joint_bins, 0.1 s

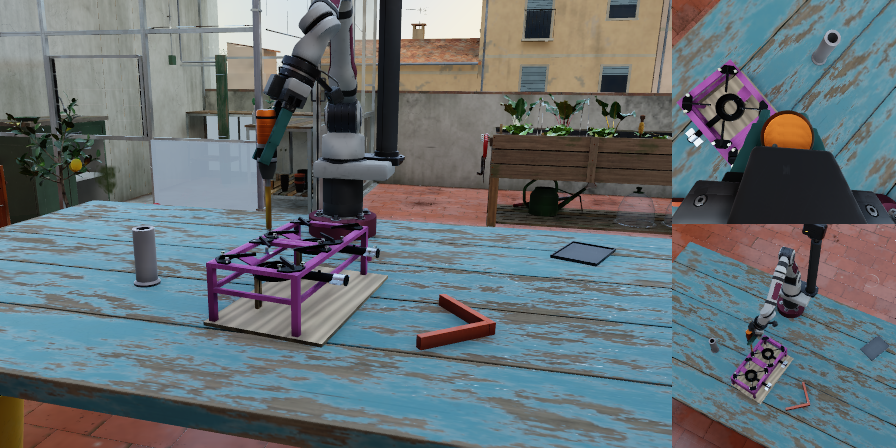R joints -8 15 105 -45 60 61, 424 -37 242, 27 -35 -90, -79 -61 0, 35. Camera 1343 339 364, -94 -25 -24, -26 97 1

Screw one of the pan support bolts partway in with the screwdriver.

128 128 128 128 128 128 79
